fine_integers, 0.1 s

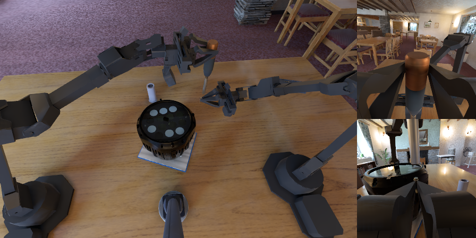R 330 -146 193, -5 100 -4, 100 5 -1, 2. L 332 -147 398, 6 -99 -8, -100 -6 0, 30. Head -6 54. Camera -87 -8 659, 59 -6 -81, -10 -99 0
32977,-14571,19289,-12039,-12629,-11441,170,33172,-14747,39806,13163,-12349,12091,3044,-1036,9416

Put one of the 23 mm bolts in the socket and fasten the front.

33007,-14842,20312,-12022,-12645,-11406,0,33172,-14743,39811,13146,-12337,12115,2568,-1036,9416
